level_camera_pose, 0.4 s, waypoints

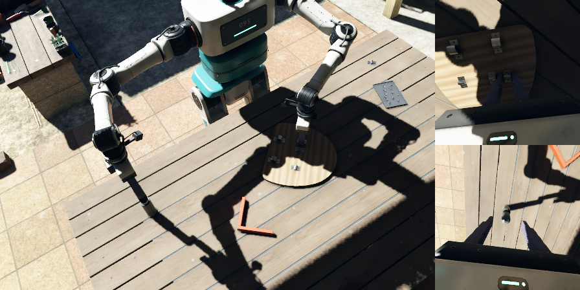R -410 1037 597, 0 100 0, 51 0 -86, 80. L 209 1254 888, 0 100 0, 30 0 95, 27. Base. Camera 1287, -10 81 57, 99 12 0
R397759399500600500551500414080 L552814472500600500530500595027 B500500500

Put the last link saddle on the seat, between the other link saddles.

L557799478500600500528500596031
